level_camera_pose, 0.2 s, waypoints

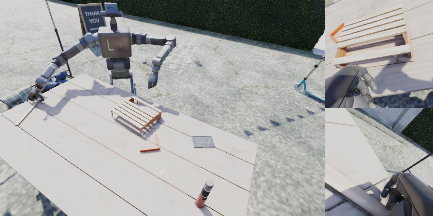R -1017 945 1133, 0 100 0, -100 0 -2, 27, tips 16 18 107, 16 76 108, 6 44 74, -10 41 66, -21 39 59. L -66 820 1255, -12 97 23, 18 -20 96, 21, tips 16 -21 107, 17 -72 108, 6 -44 74, -10 -40 66, -21 -39 60. Base. Camera 948, 3 65 76, 100 -5 0
R246736533500600500400500498027t500500500i500500500m500500500r500500500l500500500 L483705564488597523518480596021t500500500i500500500m500500500r500500500l500500500 B500500500

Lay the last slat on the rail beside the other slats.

R246737533500600500400500498028t500499500m500500499 L483705564488597523518480596022
